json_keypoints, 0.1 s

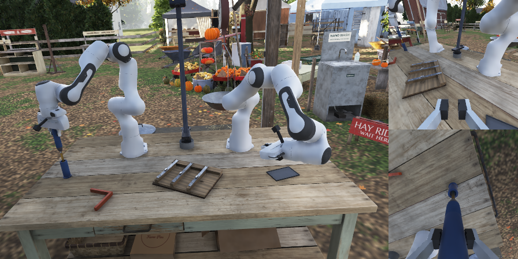R 316 -700 274, 2 -1 -100, -42 -91 0, 32. L 540 394 240, -75 -63 -19, -64 77 0, 14. Camera 1645 69 798, -93 -1 -38, 1 100 -5
{"right": {"points": [313.8, -698.5, 394.2, 327.1, -676.0, 274.2, 305.2, -723.2, 274.2]}, "left": {"points": [630.4, 469.5, 262.3, 529.4, 406.4, 240.0, 551.0, 380.7, 240.0]}}

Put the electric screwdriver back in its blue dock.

{"right": {"points": [313.7, -698.3, 352.7, 320.2, -690.9, 232.7, 311.8, -709.0, 232.8]}, "left": {"points": [630.3, 469.9, 262.2, 529.3, 406.7, 240.0, 550.9, 381.0, 240.0]}}
